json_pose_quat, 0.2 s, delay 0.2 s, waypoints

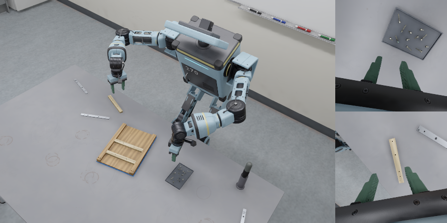R 463 -367 907, -1 1 -100, 94 -34 -1, 59. L 614 209 853, 0 0 -100, 97 26 0, 40. Base. Camera 1518 737 2212, -59 -40 -70, -61 79 7
{"right": {"position": [0.463, -0.367, 0.907], "rotation": [0.008, -0.818, -0.576, 0.001], "gripper": 0.059}, "left": {"position": [0.614, 0.209, 0.853], "rotation": [0.001, 0.609, 0.793, 0.000], "gripper": 0.040}, "base": [0.000, 0.000, 0.000]}

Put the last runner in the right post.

{"right": {"position": [0.477, -0.375, 0.861], "rotation": [0.006, -0.819, -0.573, 0.000]}, "left": {"rotation": [-0.001, 0.609, 0.793, 0.002]}}
